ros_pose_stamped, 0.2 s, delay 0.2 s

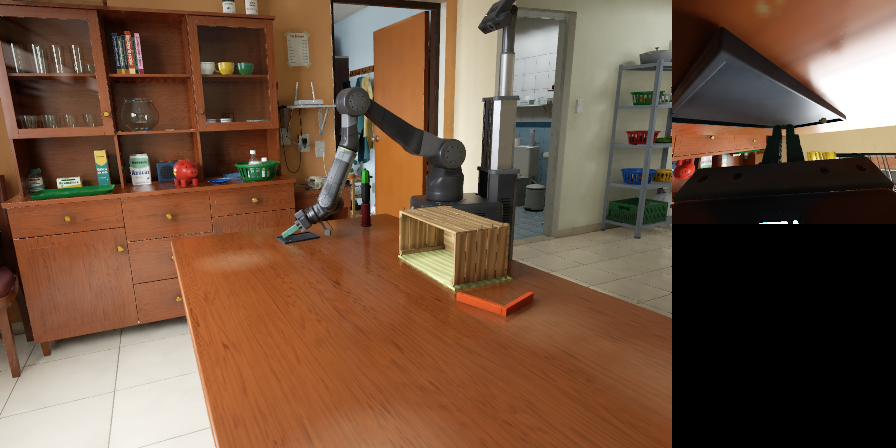R 699 27 778, 82 -15 -55, 18 98 0, 6. Base. Camera 626 1699 1210, -7 -97 -23, -100 8 -3
pose: {position: {x: 0.6987, y: 0.0270, z: 0.7782}, orientation: {x: 0.077, y: 0.876, z: -0.044, w: 0.475}}
gripper: {position: 0.0060}
base: {forward: 0.0000, left: 0.0000, turn_left: 0.000}

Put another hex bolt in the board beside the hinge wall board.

pose: {position: {x: 0.7015, y: 0.0357, z: 0.7998}, orientation: {x: 0.047, y: 0.877, z: -0.049, w: 0.475}}
gripper: {position: 0.0000}
base: {forward: -0.0001, left: 0.0001, turn_left: 0.000}
